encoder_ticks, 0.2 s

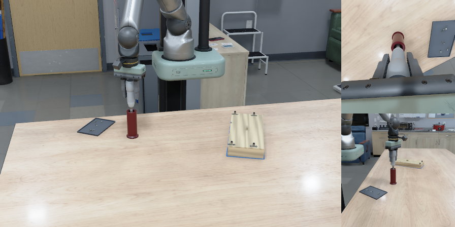R joints 46 35 17 105 -14 43 9, 467 -275 176, -1 0 -100, -51 -86 0, 35. Torso joints 564. Base. Camera 2040 -420 771, -90 17 -39, 19 98 0
2567,2450,2237,3240,1884,2532,2155,35,564,0,0,2048

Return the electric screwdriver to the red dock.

2560,2467,2230,3245,1878,2511,2161,1,564,0,0,2048
